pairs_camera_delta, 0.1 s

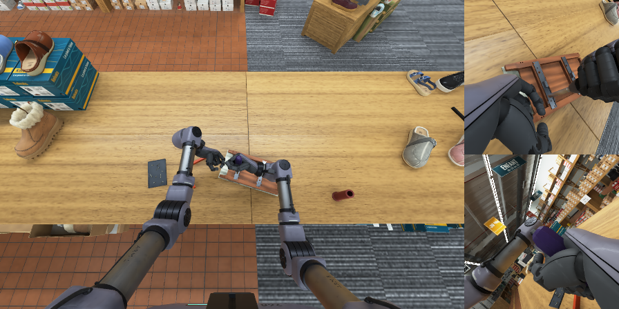R -29 60 696, -89 40 -24, -44 -87 20, 0, tips 35 64 103, 21 39 66, 5 38 66, -11 33 63, -26 31 60. L -61 72 806, 40 91 12, -53 34 -78, 3, tips 16 -33 109, 22 -60 110, 5 -43 74, -11 -40 66, -27 -38 59. Base. Head 0 69. Camera 1645, 0 -36 -93

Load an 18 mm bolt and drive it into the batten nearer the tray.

R: position x=+1 y=+2 z=+4 rotation rx=+0.0 ry=-0.2 rz=+0.0 thumb thumb_x=+0 thumb_y=+2 thumb_z=-1 index index_x=+1 index_y=+6 index_z=-8 middle middle_x=+0 middle_y=+9 middle_z=-9 ring ring_x=-1 ring_y=+7 ring_z=-11 little little_x=-2 little_y=+9 little_z=-13 | L: position x=+0 y=+0 z=+0 grip=-1 thumb thumb_x=+0 thumb_y=-1 thumb_z=+0 index index_x=+0 index_y=+0 index_z=+0 middle middle_x=+0 middle_y=+0 middle_z=+0 ring ring_x=+0 ring_y=-1 ring_z=-1 little little_x=+0 little_y=+0 little_z=+0
